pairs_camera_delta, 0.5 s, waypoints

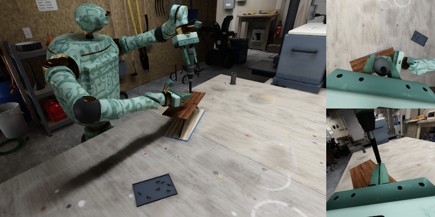R 126 -65 953, 85 -15 51, 53 38 -76, 2. L 128 -214 872, 28 95 13, -84 31 -44, 31. Base. Camera 601, -6 -87 -48

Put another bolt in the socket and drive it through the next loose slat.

R: position x=+0 y=-2 z=+0 rotation rx=+0.7 ry=+0.1 rz=-0.2 grip=-2 | L: position x=-1 y=+4 z=+2 rotation rx=+0.0 ry=-0.2 rz=+0.8 grip=-31
